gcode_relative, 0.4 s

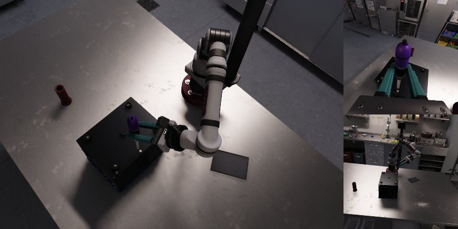R 444 100 348, 36 -81 -46, -91 -40 0, 30. Camera 618 413 1078, -35 -33 -88, -73 68 4

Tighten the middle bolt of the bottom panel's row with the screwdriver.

G91 G1 X-0.5 Y0.7 Z-3.1 A0.0 B0.0 C0.0 S0.0
